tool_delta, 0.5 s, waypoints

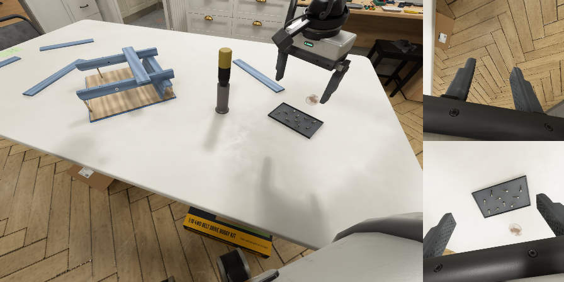R 210 233 375, 13 99 11, -63 0 78, 110. L -408 224 131, -24 97 6, -18 1 -98, 47. Base. Head -20 49. Camera 402, 0 76 65, 100 0 0

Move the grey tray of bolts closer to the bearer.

R483502523506505542500 L501506498499500500500 B500500500
